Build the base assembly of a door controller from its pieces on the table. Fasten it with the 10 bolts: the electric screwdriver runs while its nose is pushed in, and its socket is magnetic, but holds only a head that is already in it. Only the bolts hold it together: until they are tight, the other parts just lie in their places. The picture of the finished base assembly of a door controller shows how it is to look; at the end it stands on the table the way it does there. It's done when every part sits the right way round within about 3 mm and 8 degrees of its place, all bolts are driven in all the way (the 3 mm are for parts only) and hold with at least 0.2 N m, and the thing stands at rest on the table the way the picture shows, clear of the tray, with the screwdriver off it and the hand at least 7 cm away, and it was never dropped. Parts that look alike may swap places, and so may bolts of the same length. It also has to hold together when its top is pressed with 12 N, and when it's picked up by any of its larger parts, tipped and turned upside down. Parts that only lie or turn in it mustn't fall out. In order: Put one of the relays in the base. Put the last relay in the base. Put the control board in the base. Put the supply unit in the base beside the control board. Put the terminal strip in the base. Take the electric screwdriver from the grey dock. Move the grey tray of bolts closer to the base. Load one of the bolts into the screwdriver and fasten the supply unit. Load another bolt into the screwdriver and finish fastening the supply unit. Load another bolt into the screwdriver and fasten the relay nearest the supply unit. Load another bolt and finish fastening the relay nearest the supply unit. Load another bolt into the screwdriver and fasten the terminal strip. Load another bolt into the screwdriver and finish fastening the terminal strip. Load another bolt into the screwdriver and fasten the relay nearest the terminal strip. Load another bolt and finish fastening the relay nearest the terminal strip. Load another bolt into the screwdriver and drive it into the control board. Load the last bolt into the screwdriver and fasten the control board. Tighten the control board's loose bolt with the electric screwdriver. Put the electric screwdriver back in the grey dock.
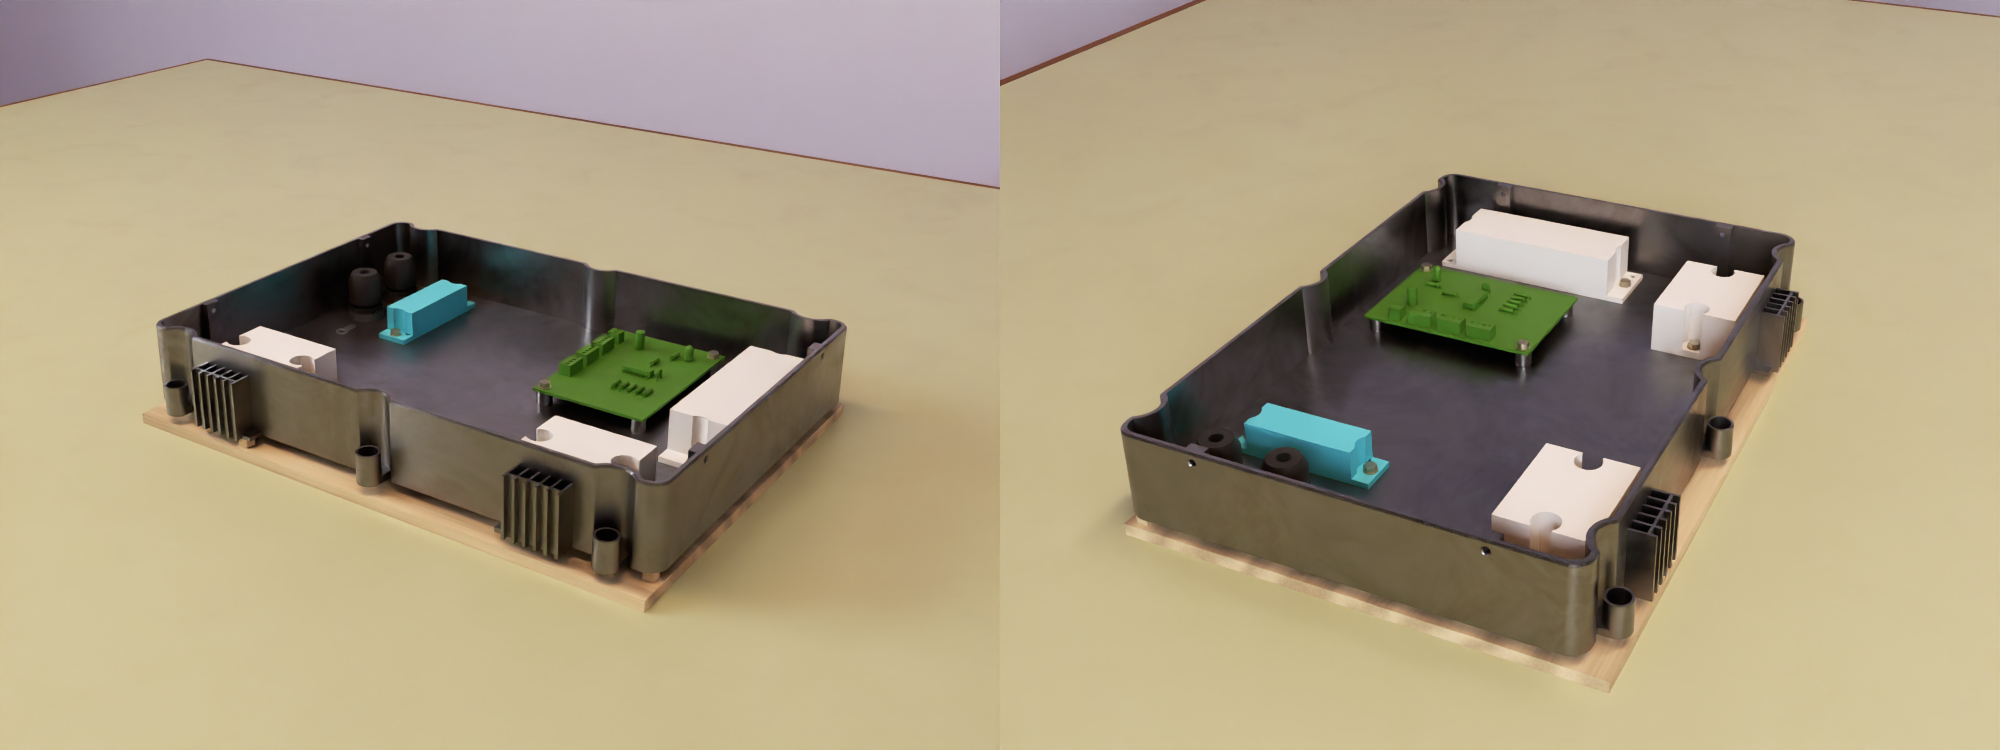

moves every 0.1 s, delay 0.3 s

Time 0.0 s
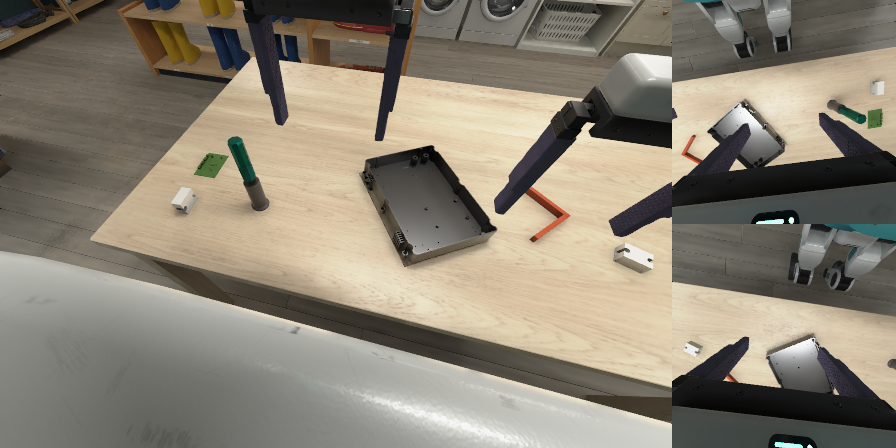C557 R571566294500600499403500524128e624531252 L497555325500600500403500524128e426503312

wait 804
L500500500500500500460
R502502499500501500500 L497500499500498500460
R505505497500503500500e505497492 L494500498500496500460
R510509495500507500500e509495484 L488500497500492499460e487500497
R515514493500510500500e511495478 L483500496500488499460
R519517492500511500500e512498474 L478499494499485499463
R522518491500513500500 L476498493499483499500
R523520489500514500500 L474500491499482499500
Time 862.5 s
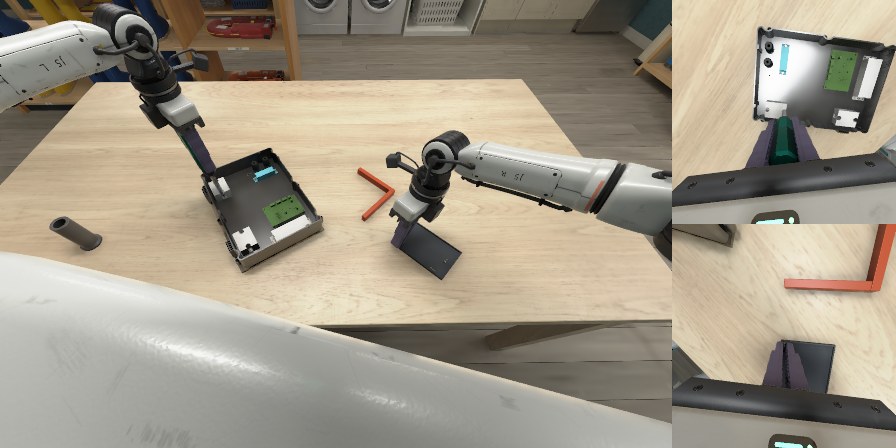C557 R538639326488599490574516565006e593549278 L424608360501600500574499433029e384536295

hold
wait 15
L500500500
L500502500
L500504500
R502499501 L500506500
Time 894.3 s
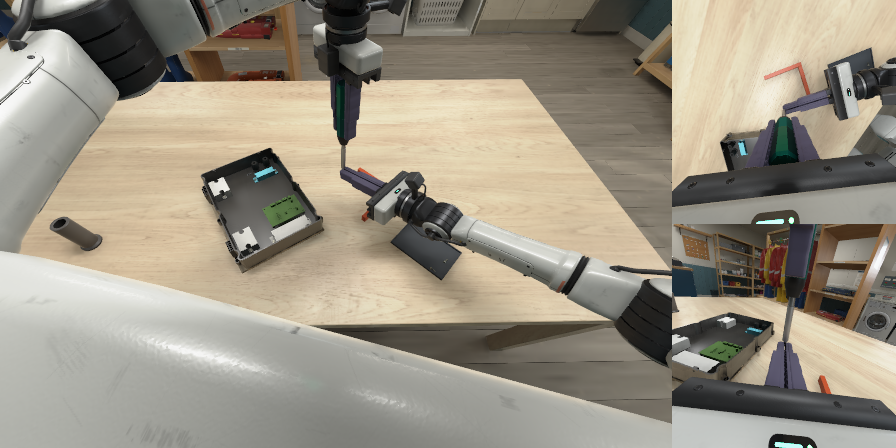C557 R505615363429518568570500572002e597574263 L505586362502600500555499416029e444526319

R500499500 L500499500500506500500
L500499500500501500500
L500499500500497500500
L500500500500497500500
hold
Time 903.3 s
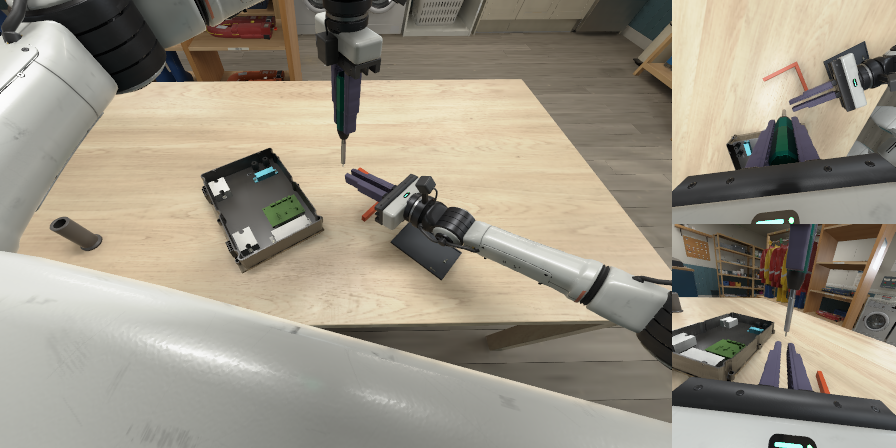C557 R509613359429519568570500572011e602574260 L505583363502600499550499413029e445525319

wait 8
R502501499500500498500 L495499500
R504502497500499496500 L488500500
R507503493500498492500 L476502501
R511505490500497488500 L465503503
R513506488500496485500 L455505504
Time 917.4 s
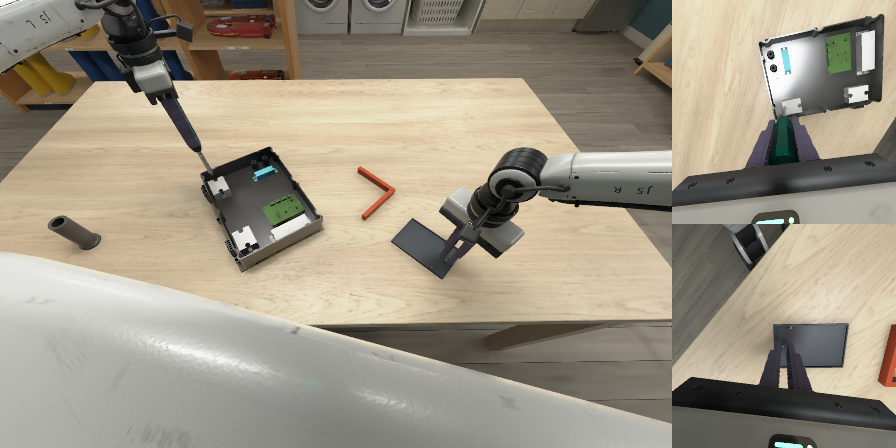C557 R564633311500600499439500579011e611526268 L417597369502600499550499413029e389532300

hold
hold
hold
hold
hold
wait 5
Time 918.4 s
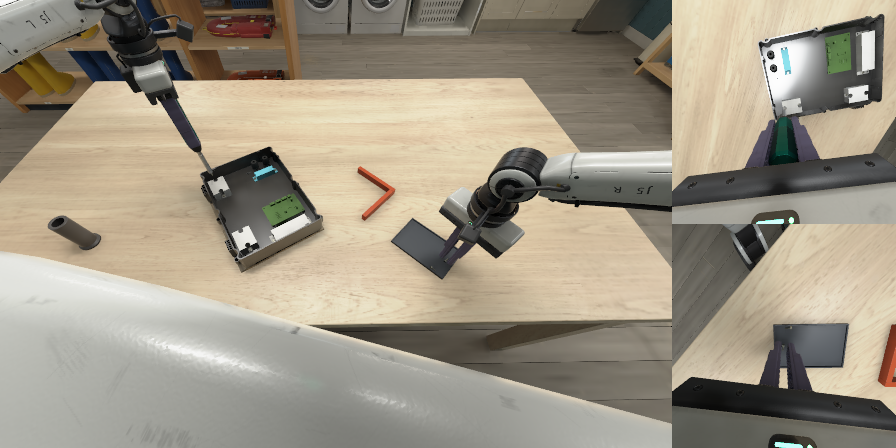C557 R564633311500600499439500579011e611526268 L417597369502600499550499413029e389532300

hold
hold
hold
hold
hold
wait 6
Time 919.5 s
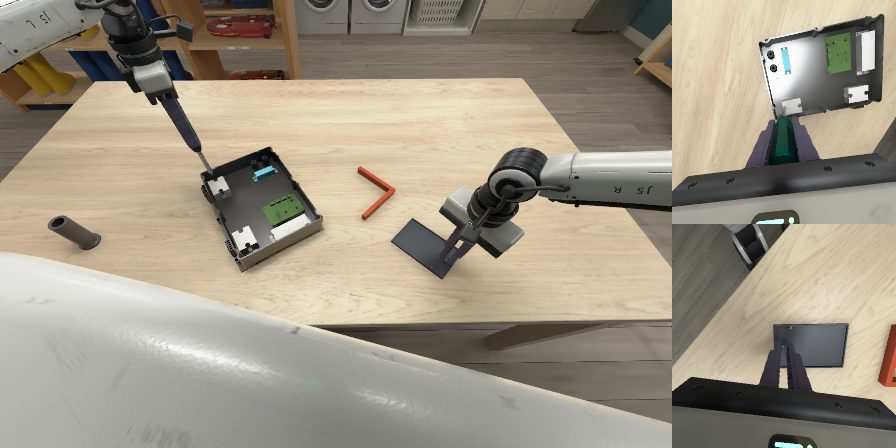C557 R564633311500600499439500579011e611526268 L417597369502600499550499413029e389532300

hold
hold
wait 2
L500500500
R500503499 L500503500
R499506499500501500500 L500508499
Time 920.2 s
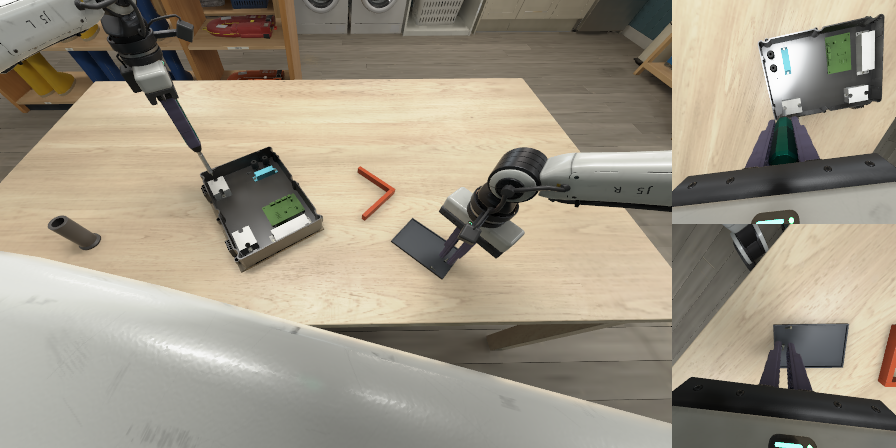C557 R564633311500600499439500579011e611526268 L417597369502600499550499413029e389532300

R499508499 L501512499
R499509499500501500500 L501513500
R500509499 L501510500
R500508498 L501505500
R500506499 L500502501
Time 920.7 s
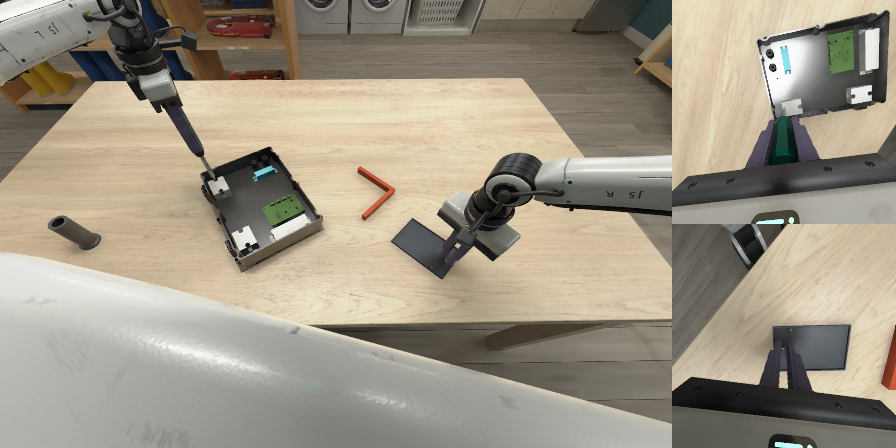C557 R564636311499600499440501580011e610528268 L418602369502600499550499413029e389533300

R500503500500501500496 L499502501
R500502500 L499501499
L501501497
R499501502501499501497 L502500499
L501500501
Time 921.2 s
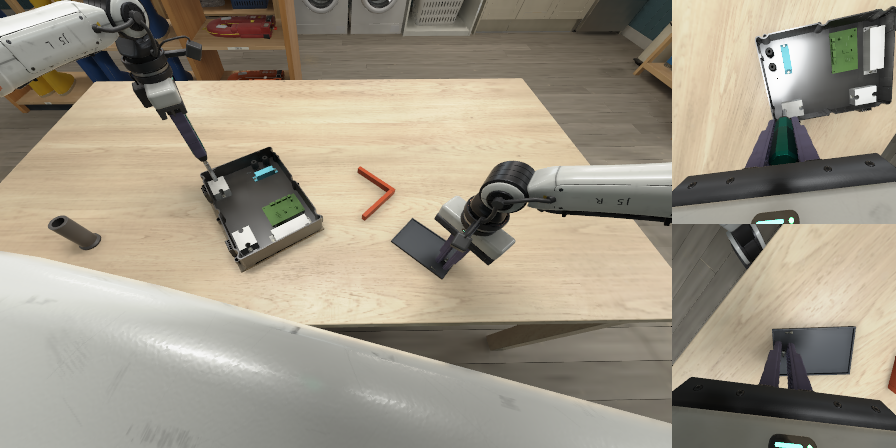C557 R564638310500600498441501581007e610529269 L417605369502600499550499413029e389534300

L500500501
L499500500
hold
L501500499
L501500500
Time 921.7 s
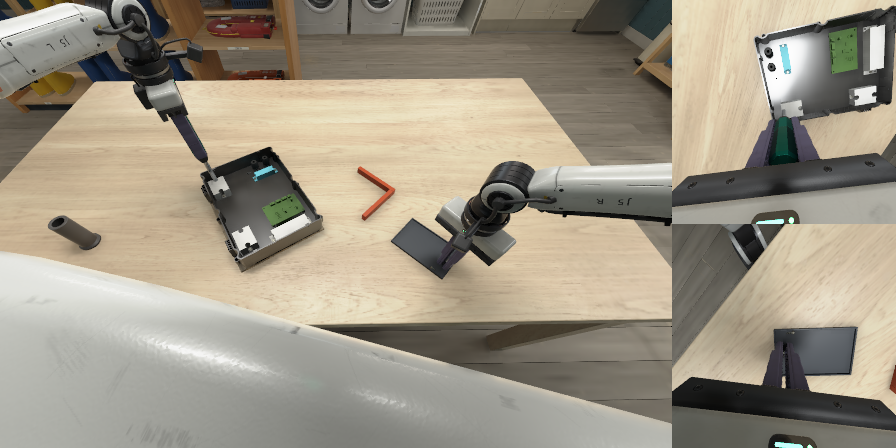C557 R564638310500600498440501580006e610529269 L418605369502600499550499413029e389535300

L500500501
hold
L499499499
L500500499
hold
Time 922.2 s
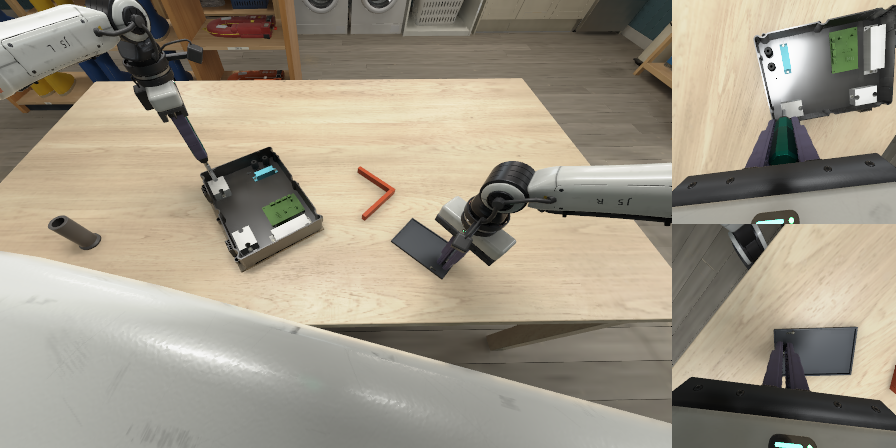C557 R564638310500600498440501580006e610529269 L418606369502600499550499413029e389535300

L501501500499500501500
L501501500
hold
hold
hold
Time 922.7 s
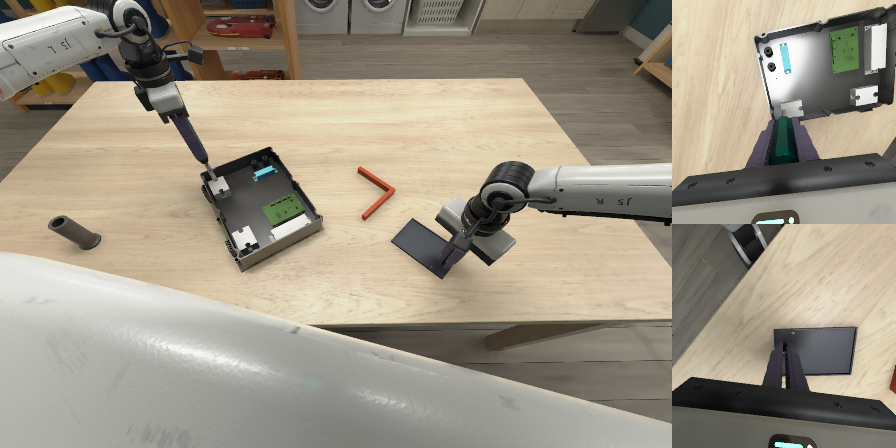C557 R564638310500600498440501580006e610529269 L418606369501600500550499413029e389535300

hold
hold
hold
hold
hold
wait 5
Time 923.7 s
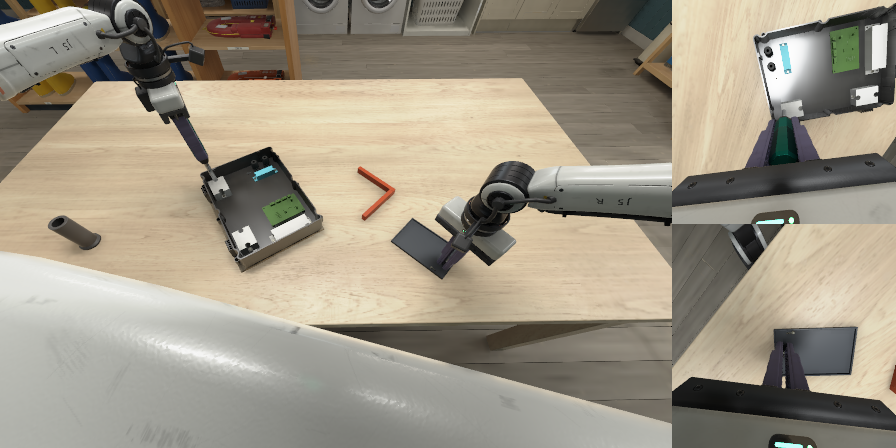C557 R564638310500600498440501580006e610529269 L418606369501600500550499413029e389535300

hold
hold
hold
hold
hold
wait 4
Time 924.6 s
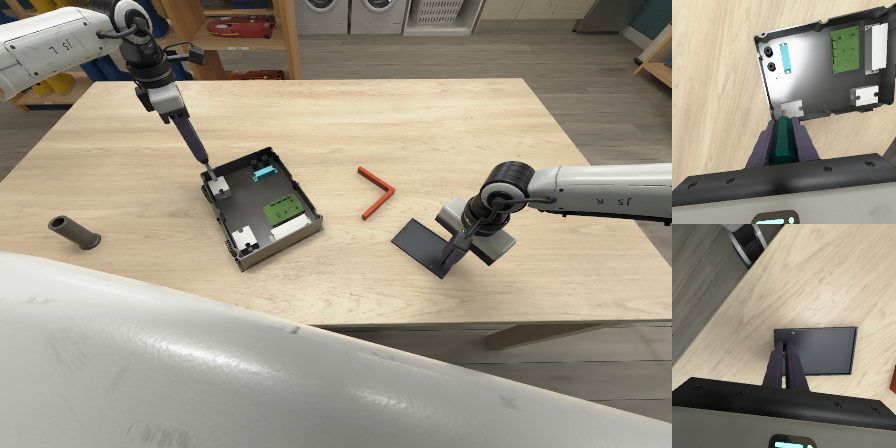C557 R564638310500600498440501580006e610529269 L418606369501600500550499413029e389535300

L500500500
L500503500
R498501503 L500506500
R497500504 L500507500
R497500505 L500507499
R498500504 L500506499
R498500503 L500506499
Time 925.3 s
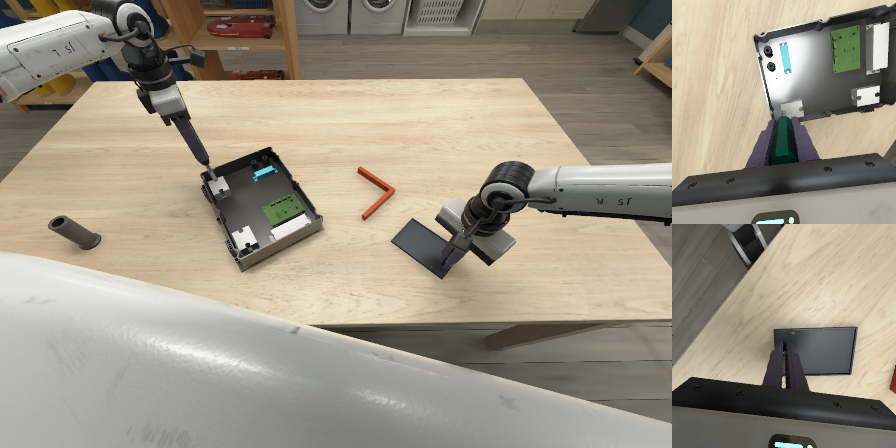C557 R564638310500600498440502580006e610529269 L418608369501600500550499413029e389536300

R498501503 L500506500
R498501502500500500514
R499501501500500500505 L500505500
hold
L500505499
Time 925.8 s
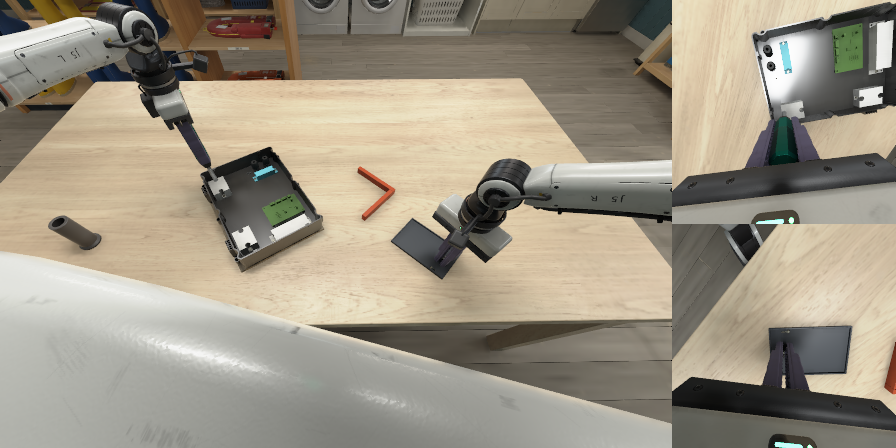C557 R563638313499600499440500580006e609530270 L418610369501600499550499413029e390536301

hold
R500500501
hold
R500500502
R502500503
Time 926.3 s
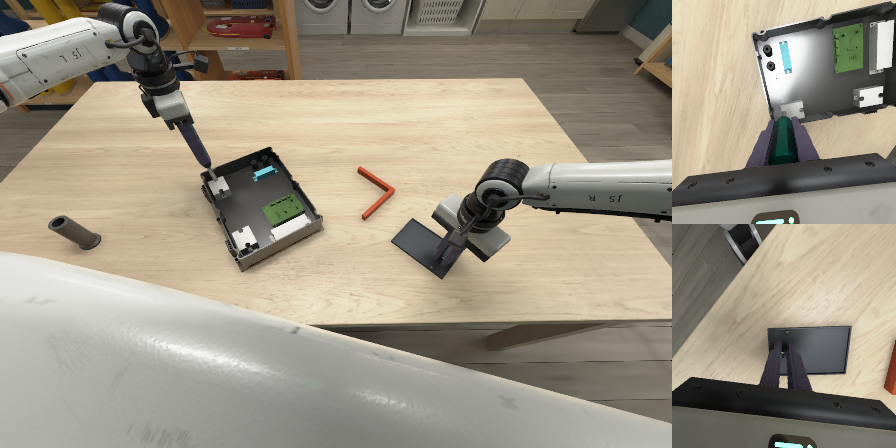C557 R562639313499600499440500580011e608530270 L418610369500600499550499413029e390536300

R504500503
R506500505 L499505499
R508500507
R508500507
R506501504
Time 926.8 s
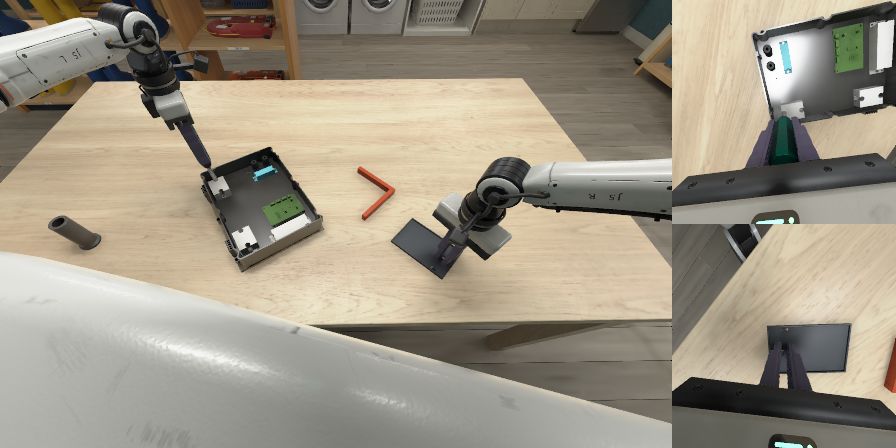C557 R564639314499600499440500580011e609530270 L418610369501600499550499413029e390536300

R503502502
R501502502
R500502501
hold
hold
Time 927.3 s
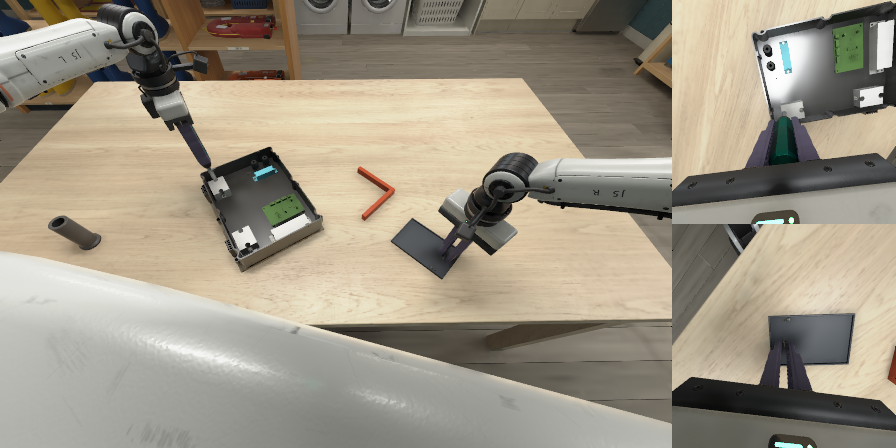C557 R567639316499600499440500580011e609531270 L418610369501600500550499413029e389536300

hold
R500501500500500500496
L499504500
hold
hold
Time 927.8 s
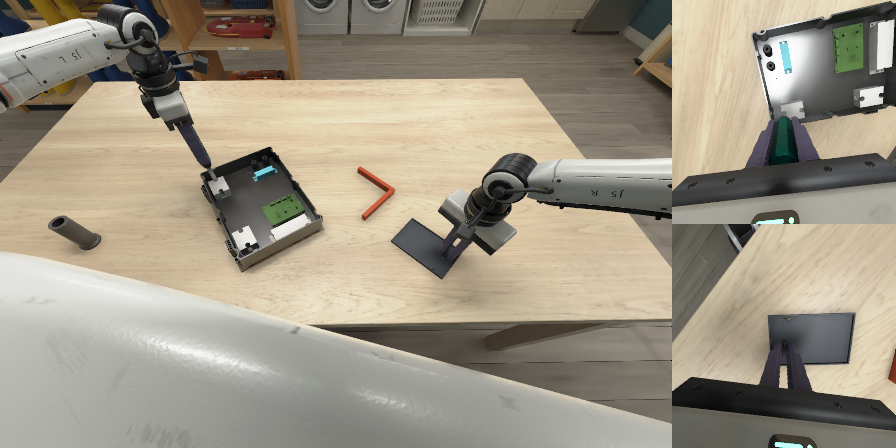C557 R567639316499600499440500580011e609531270 L418610369501600500550499413029e389536300

R500501501500500500497
R500501500500500500497
hold
L500504500
hold
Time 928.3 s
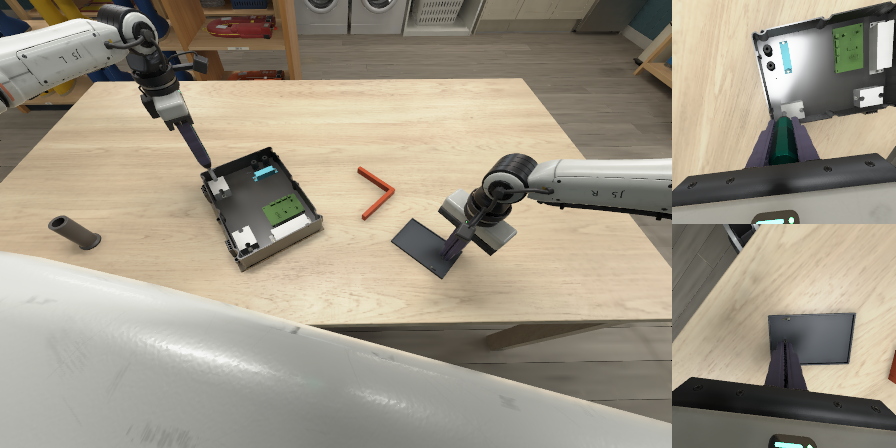C557 R567639316499600500440500580002e609531270 L418610369501600499550499413029e390536300

hold
L500504499
L500505499
hold
hold
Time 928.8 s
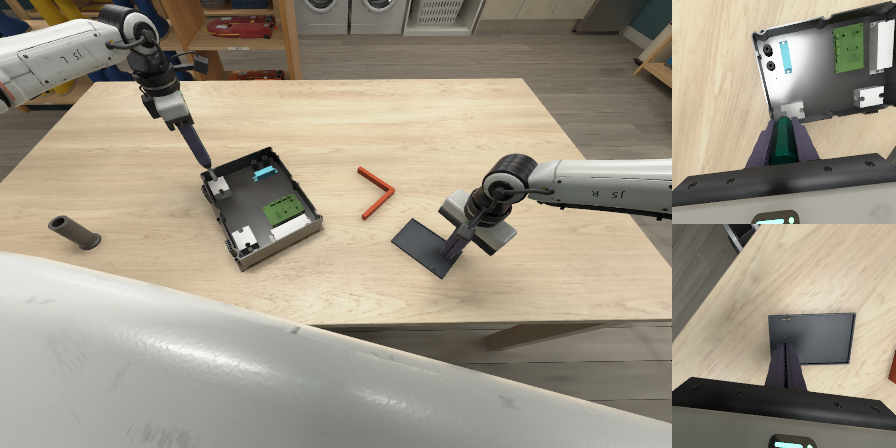C557 R567639316499600500440500580002e609531270 L418610369501600499550499413029e390536300

hold
hold
hold
hold
hold
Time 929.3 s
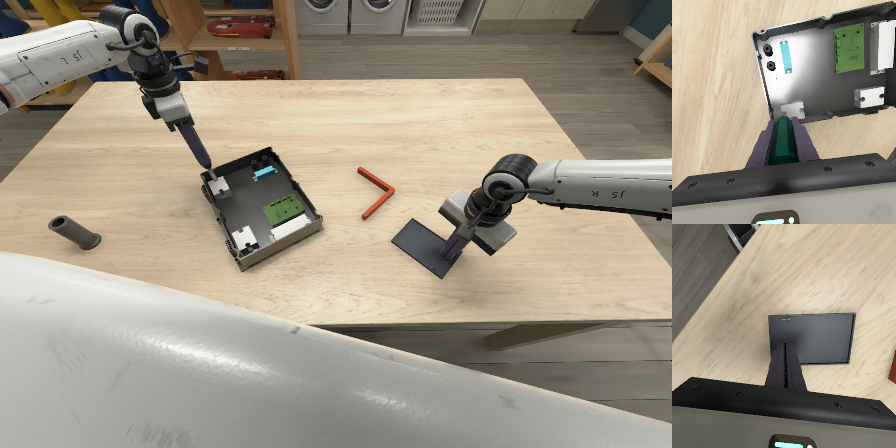C557 R567639316499600500440500580002e609531270 L418611369501600500550499414029e390536300

hold
L500505500
hold
hold
hold
hold
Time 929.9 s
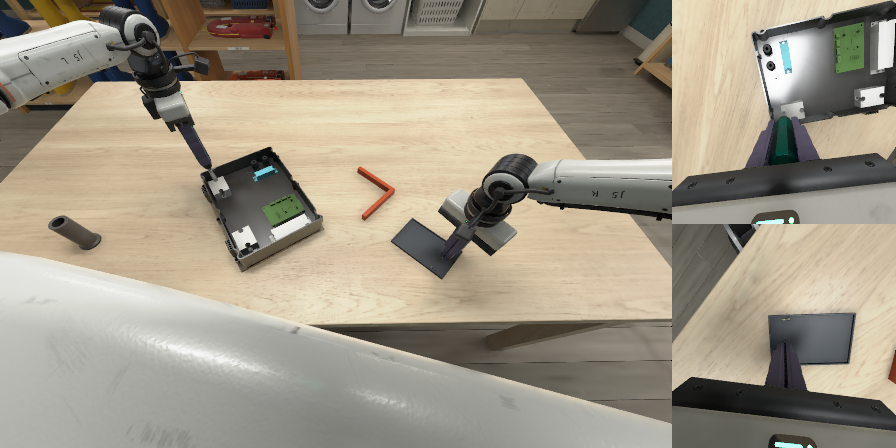C557 R567639316499600500440500580002e609531270 L418611369501600499550499413029e390537301

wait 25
R500499501 L500503500
R500496501 L499501500
R498491502500501501500 L499497500
R495487503500503502500 L499491500
R492487506501505504500 L498481499
R487488509503507508500 L496468497
R483490513504509511500 L494468495
R479493515505510512500 L493477495
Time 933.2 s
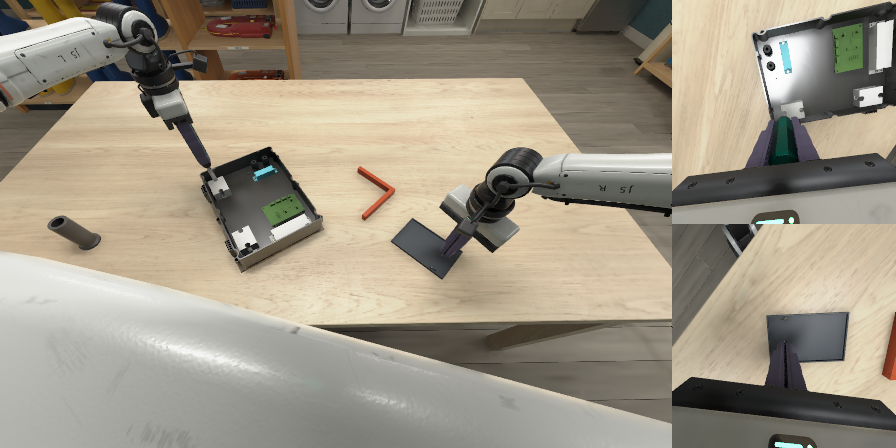C557 R566635317497600500443498582002e610529268 L418608369501600499550499413029e389535300

R477494517505511512500e503504497 L494486497
R477495517505511513500
R478495517505511514500
R479495516504510514500
R478495515503510514500
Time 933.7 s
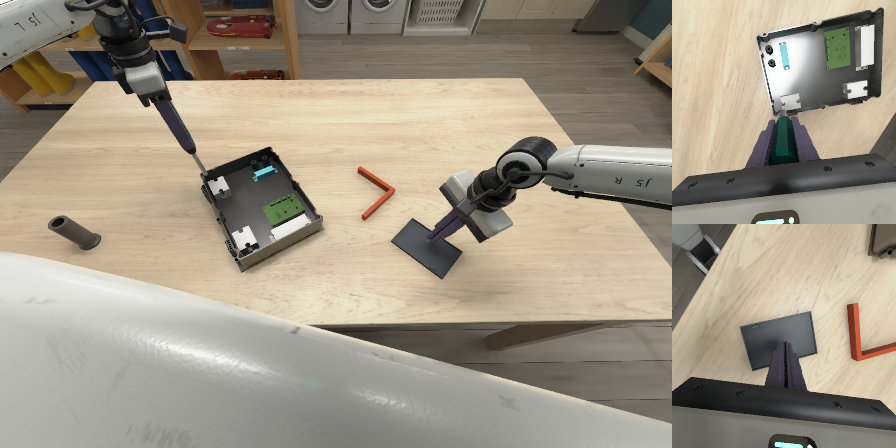C557 R555630325478597510461481590002e613531266 L415596367501600499550499413029e387532298

R477494515502510515500
R478494515502510515500
R479494516502510515500
R479494516502510515500
R480494516501509515500
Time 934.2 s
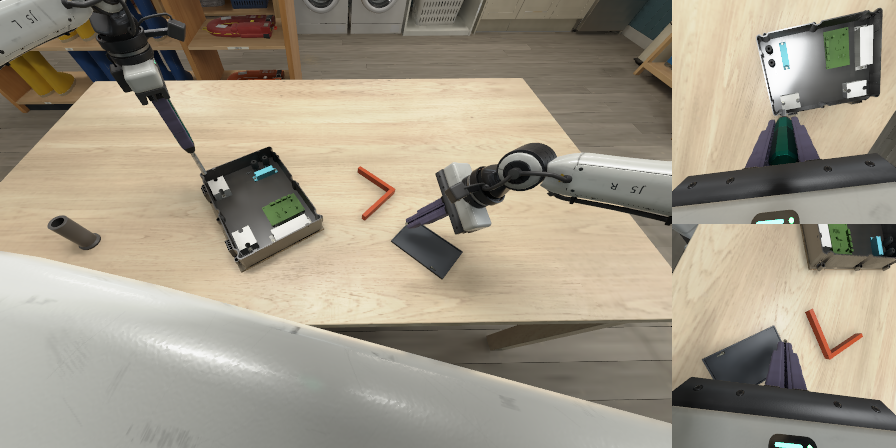C557 R543627334456587522486469594002e614538264 L415596367501600499550499413029e387532298

R479493516501508516500
R477492516500508516500
R477492516500508516500
R479492516500508516500
R480492516499507516500
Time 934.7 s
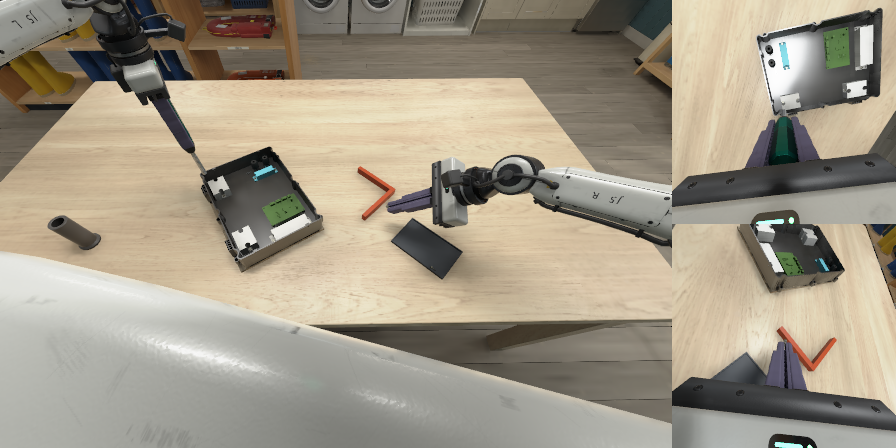C557 R531623343437571532512468594002e612549264 L415596367501600499550499413029e387532298

R479492516499506516500
R479493516499506517500
R479493515498506517500
R479492515498505517500
R479491515498505517500
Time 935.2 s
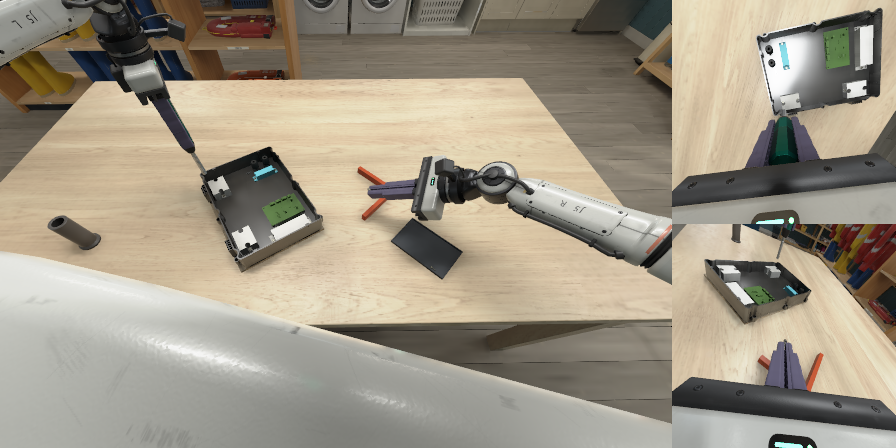C557 R519619352424550540533477592002e606564263 L415596367501600499550499413029e387532298

R481492513498505516500
R484493511498504514500
R488495509498503512500
R491496506499502508500
R494498503500501504500
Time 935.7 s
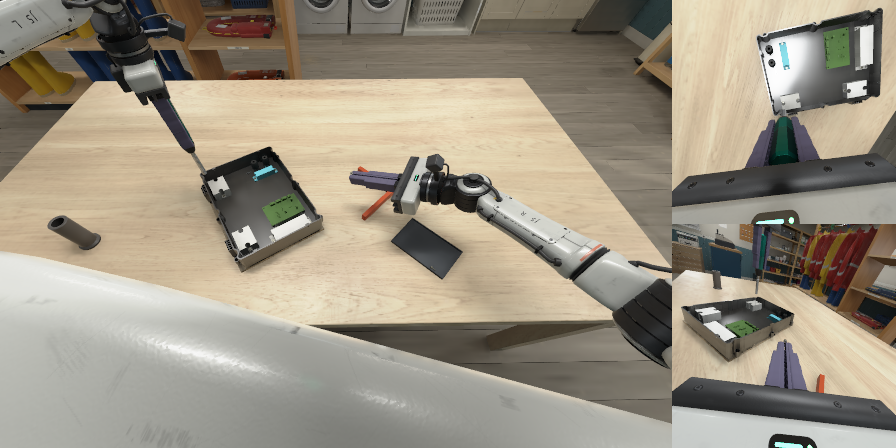C557 R508614360415527546546493589002e594578263 L415596367501600499550499413029e387532298

hold
hold
hold
hold
hold
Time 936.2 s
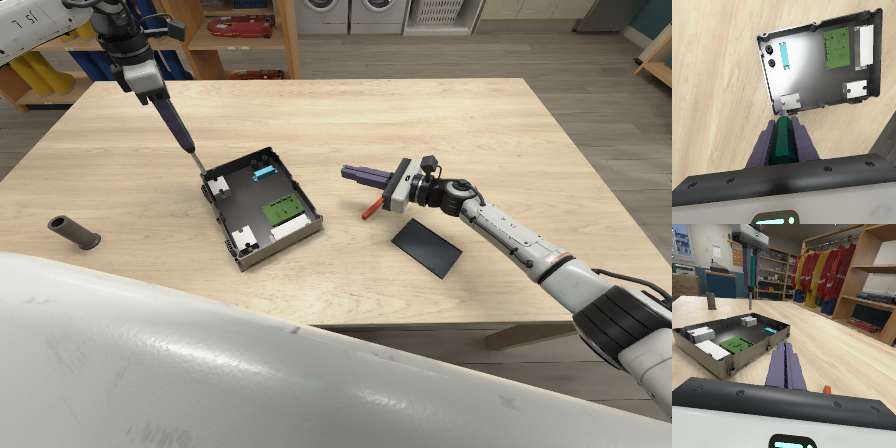C557 R505613362414518548548500587002e590581263 L415596367501600499550499413029e387532298

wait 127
L501498500
L505497499
L513496498
L524494498
L533491498
L540490497
L545489496e515493512
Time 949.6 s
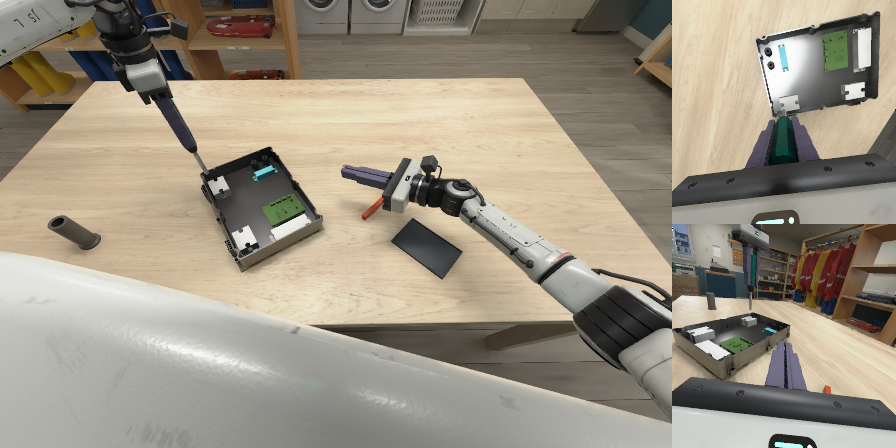C557 R505613362414518548548500588002e590581263 L419595367501600499550499413029e389532299

Re501497501 L547488497
L548488497e521494515
Re503501501 L548489496
R500499500 L548488496e525493514
L547489496
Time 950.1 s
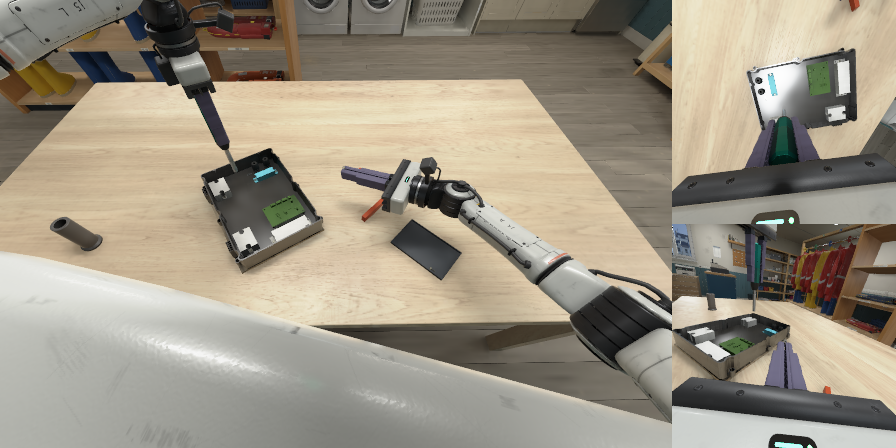C557 R505614362414518548548499588002e589580263 L442591365501600499550499413029e398530307

L548486497
L548489497
L548488498501500499500
L548488498
L546489497
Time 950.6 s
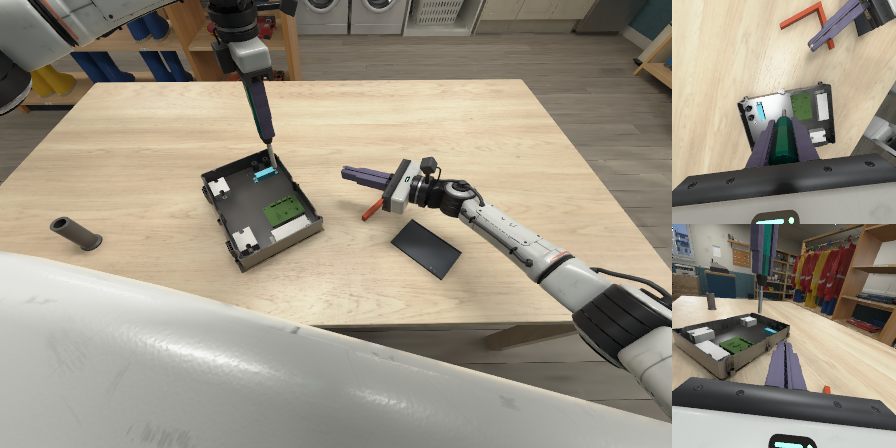C557 R505614363414518548548500587002e589580263 L468585363501600499550499413029e415527315

L545490498
L543491498
L536494498
L527498498
L516501499
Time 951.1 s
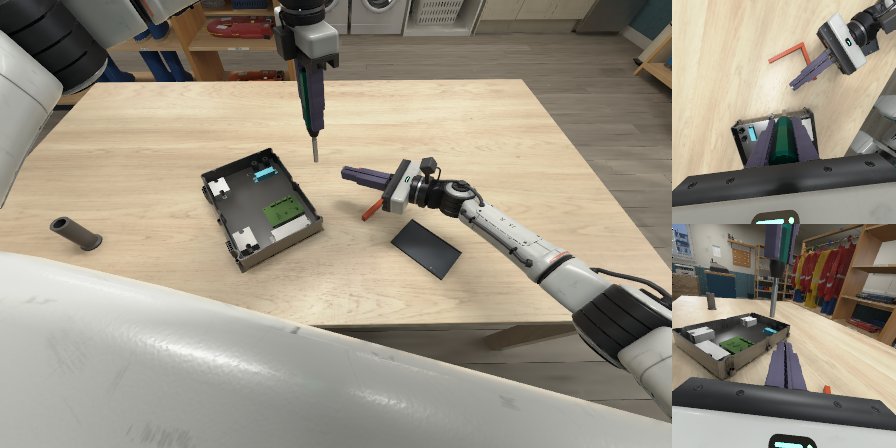C557 R505614363414518548548500587002e589580263 L494580362501600499550499413029e436524319

L507502500
hold
L500500500
hold
hold
